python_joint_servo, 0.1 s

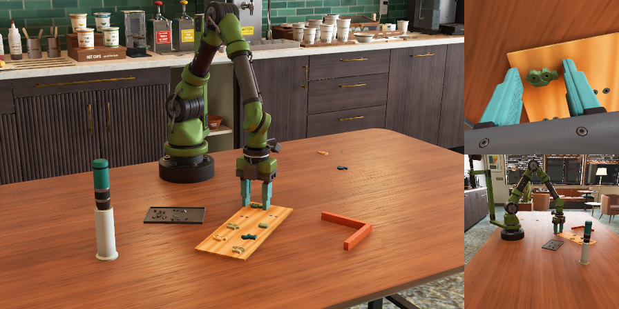R joints 24 26 -15 122 2 39 41, 278 -206 20, 0 0 -100, 99 -14 0, 46. Camera 664 -1599 605, -29 91 -30, 95 31 0
arm.servo_j([0.415, 0.452, -0.253, 2.136, 0.027, 0.672, 0.722])
arm.gripper.move(0.046)

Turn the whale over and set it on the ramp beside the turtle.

arm.servo_j([0.415, 0.450, -0.254, 2.135, 0.025, 0.677, 0.723])
